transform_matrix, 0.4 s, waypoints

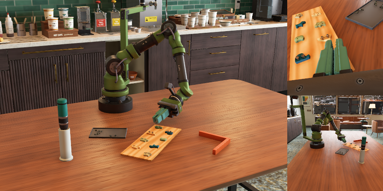R 270 -201 46, -36 -88 -31, -93 38 0, 6. Camera 664 -1599 605, -29 91 -30, 95 31 0
matrix: -0.118 -0.926 -0.360 0.270 -0.283 0.379 -0.881 -0.201 0.952 -0.002 -0.306 0.046; gripper: 0.006

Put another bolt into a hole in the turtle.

matrix: -0.120 -0.924 -0.363 0.270 -0.282 0.382 -0.880 -0.202 0.952 -0.003 -0.306 0.043; gripper: 0.000
